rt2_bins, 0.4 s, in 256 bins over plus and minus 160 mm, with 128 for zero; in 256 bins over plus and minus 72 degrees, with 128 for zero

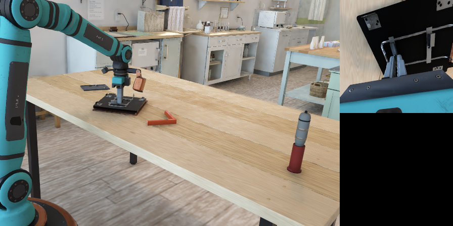R 665 110 807, 1 0 -100, 84 54 0, 7. Base. Camera -366 -1097 1297, 72 62 -32, 67 -74 7

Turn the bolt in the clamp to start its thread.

0 126 127 128 129 128 95 245 128 128 128
